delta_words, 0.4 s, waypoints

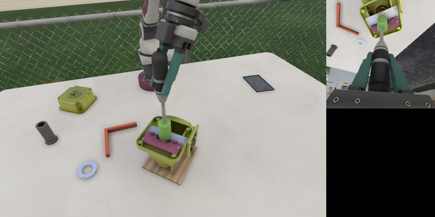R -16 242 364, -32 91 -27, 60 -2 -80, 35. Camera 561, -2 65 76, 100 4 0

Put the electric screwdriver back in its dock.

R left 45 up 19 away 10 tipaway 1 cw 6 tipleft 1 close 10
